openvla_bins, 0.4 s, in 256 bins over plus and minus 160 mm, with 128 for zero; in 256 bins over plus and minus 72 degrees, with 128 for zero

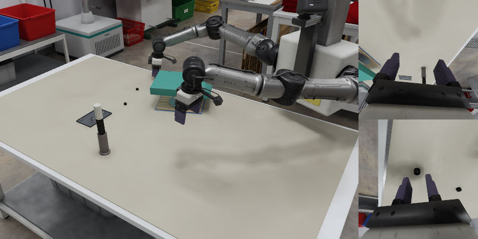R -139 -270 2031, -14 84 52, 5 53 -84, 33. L 29 -20 1229, -10 79 60, -59 44 -68, 80. Base. Camera 899, -1 -85 -53

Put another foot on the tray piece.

126 141 137 128 128 128 74 128 128 128 128 128 128 216 128 128 128
